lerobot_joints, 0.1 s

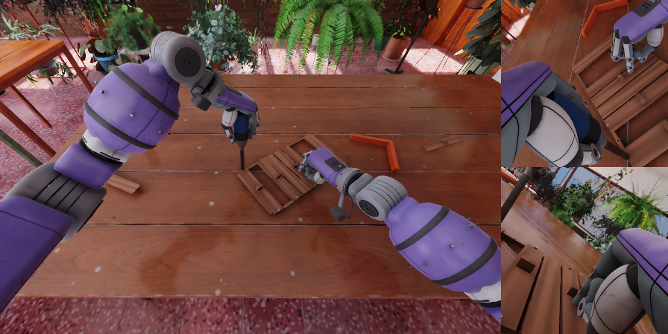R joints 42 47 -32 109 32 -21 15, 552 -152 26, 47 27 -84, 73 42 54, 0, tips 21 44 81, 18 47 124, 6 44 75, -10 40 66. L joints 86 22 -41 93 62 -86 -12, 562 26 148, -1 3 -100, -49 87 3, 27, tips 16 -27 124, 22 -69 125, 4 -68 124, -12 -65 121. Torso joints 363. Base. Head 0 50. Camera 183 0 478, 64 0 -77, 0 -100 0
{"right_j1.pos": 42.0, "right_j2.pos": 47.0, "right_j3.pos": -31.7, "right_j4.pos": 108.9, "right_j5.pos": 31.7, "right_j6.pos": -21.4, "right_j7.pos": 14.5, "right_grip.pos": 0, "right_thumb_x.pos": 21.0, "right_thumb_y.pos": 44.3, "right_thumb_z.pos": 80.6, "right_index_x.pos": 17.5, "right_index_y.pos": 47.1, "right_index_z.pos": 124.3, "right_middle_x.pos": 6.3, "right_middle_y.pos": 43.9, "right_middle_z.pos": 74.5, "right_ring_x.pos": -9.9, "right_ring_y.pos": 40.5, "right_ring_z.pos": 66.1, "left_j1.pos": 86.5, "left_j2.pos": 21.9, "left_j3.pos": -41.5, "left_j4.pos": 93.4, "left_j5.pos": 61.9, "left_j6.pos": -85.9, "left_j7.pos": -11.6, "left_grip.pos": 28, "left_thumb_x.pos": 16.0, "left_thumb_y.pos": -26.9, "left_thumb_z.pos": 123.9, "left_index_x.pos": 21.7, "left_index_y.pos": -69.2, "left_index_z.pos": 125.1, "left_middle_x.pos": 4.3, "left_middle_y.pos": -68.0, "left_middle_z.pos": 123.9, "left_ring_x.pos": -12.0, "left_ring_y.pos": -65.2, "left_ring_z.pos": 121.4, "t1.pos": 363.5, "forward.pos": 0.0, "left.pos": 0.0, "turn_left.pos": 0.0, "pan.pos": 0.2, "tilt.pos": 50.0}

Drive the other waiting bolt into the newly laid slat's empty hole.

{"right_j1.pos": 41.9, "right_j2.pos": 47.0, "right_j3.pos": -31.6, "right_j4.pos": 108.9, "right_j5.pos": 31.6, "right_j6.pos": -21.4, "right_j7.pos": 14.5, "right_grip.pos": 0, "right_thumb_x.pos": 21.0, "right_thumb_y.pos": 44.6, "right_thumb_z.pos": 81.1, "right_index_x.pos": 17.4, "right_index_y.pos": 47.8, "right_index_z.pos": 124.9, "right_middle_x.pos": 6.3, "right_middle_y.pos": 43.9, "right_middle_z.pos": 74.6, "right_ring_x.pos": -9.9, "right_ring_y.pos": 40.4, "right_ring_z.pos": 65.6, "left_j1.pos": 86.4, "left_j2.pos": 22.0, "left_j3.pos": -41.4, "left_j4.pos": 93.5, "left_j5.pos": 61.9, "left_j6.pos": -85.8, "left_j7.pos": -11.6, "left_grip.pos": 13, "left_thumb_x.pos": 19.2, "left_thumb_y.pos": -55.9, "left_thumb_z.pos": 112.9, "left_index_x.pos": 20.2, "left_index_y.pos": -51.2, "left_index_z.pos": 119.5, "left_middle_x.pos": 4.7, "left_middle_y.pos": -60.1, "left_middle_z.pos": 120.4, "left_ring_x.pos": -12.1, "left_ring_y.pos": -65.2, "left_ring_z.pos": 121.4, "t1.pos": 363.5, "forward.pos": 0.0, "left.pos": 0.0, "turn_left.pos": 0.0, "pan.pos": 0.1, "tilt.pos": 50.0}
